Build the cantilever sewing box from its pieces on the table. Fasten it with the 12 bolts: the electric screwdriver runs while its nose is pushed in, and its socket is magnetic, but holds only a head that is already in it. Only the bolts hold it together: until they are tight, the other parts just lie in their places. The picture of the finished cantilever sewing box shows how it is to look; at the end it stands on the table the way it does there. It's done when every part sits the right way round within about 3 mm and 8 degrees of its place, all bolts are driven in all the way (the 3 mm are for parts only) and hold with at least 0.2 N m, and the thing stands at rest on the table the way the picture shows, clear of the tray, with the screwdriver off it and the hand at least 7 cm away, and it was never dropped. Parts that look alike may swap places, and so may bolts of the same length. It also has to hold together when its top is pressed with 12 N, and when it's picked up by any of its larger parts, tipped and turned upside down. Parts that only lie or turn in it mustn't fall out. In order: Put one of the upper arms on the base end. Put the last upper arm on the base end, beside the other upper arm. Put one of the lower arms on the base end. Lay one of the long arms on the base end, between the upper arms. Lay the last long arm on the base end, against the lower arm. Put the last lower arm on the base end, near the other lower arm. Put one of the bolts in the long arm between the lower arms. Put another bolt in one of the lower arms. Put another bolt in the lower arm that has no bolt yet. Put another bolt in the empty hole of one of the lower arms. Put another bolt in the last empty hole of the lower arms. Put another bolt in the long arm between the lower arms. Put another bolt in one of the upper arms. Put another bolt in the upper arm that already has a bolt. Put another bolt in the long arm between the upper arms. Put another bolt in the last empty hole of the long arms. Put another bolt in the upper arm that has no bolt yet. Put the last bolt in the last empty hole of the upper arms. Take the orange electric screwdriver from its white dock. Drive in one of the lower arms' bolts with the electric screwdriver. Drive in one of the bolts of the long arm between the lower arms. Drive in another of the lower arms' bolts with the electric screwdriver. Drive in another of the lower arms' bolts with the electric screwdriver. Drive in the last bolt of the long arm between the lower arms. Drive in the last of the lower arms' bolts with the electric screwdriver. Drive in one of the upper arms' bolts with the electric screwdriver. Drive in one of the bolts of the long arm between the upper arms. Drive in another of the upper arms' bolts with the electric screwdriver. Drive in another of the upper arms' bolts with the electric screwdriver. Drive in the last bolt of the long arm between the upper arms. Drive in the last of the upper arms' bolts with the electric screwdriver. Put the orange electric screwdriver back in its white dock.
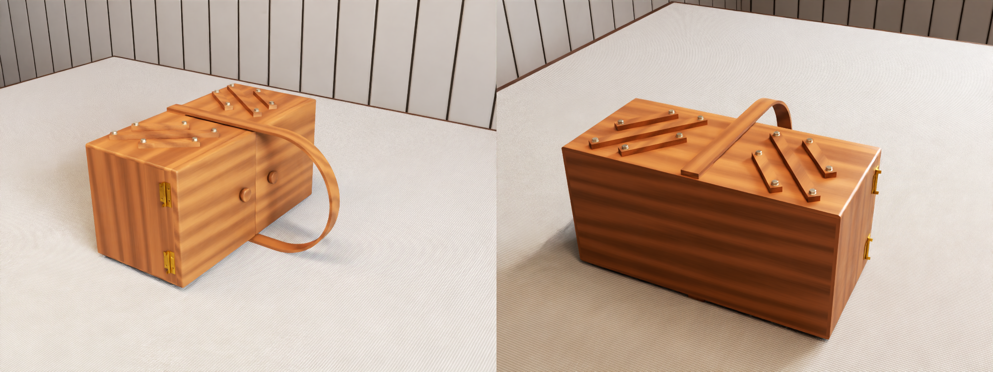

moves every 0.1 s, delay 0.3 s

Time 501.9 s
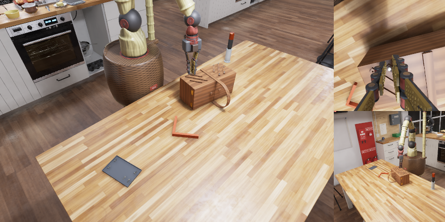C542 R531660517502600491595501533013e473508550

hold
hold
hold
hold
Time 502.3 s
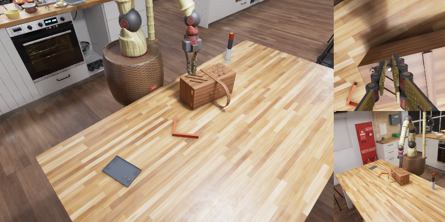C542 R531660517503600491595501533013e473508550

hold
hold
hold
hold
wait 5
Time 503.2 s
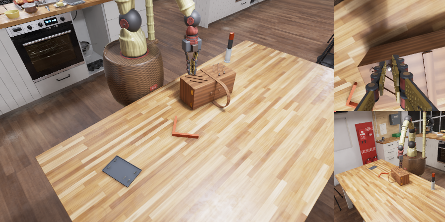C542 R531660517503600491595501533013e473508550

hold
hold
hold
hold
